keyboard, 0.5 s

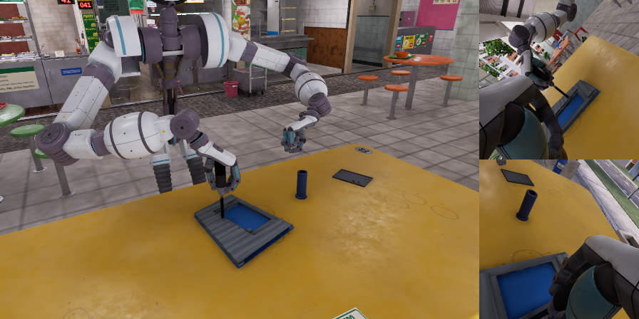R -74 549 988, -6 100 -1, 99 5 -10, 23, tips 20 31 152, 33 72 153, 8 77 154. L 205 551 1251, -12 90 -41, 79 34 51, 0, tips 25 -50 133, 28 -66 135, 9 -55 81. Base. Camera 1458, -1 42 91, 100 3 0

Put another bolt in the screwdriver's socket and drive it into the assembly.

R> x15 L> a40 f30 s9 k11 e16 l6
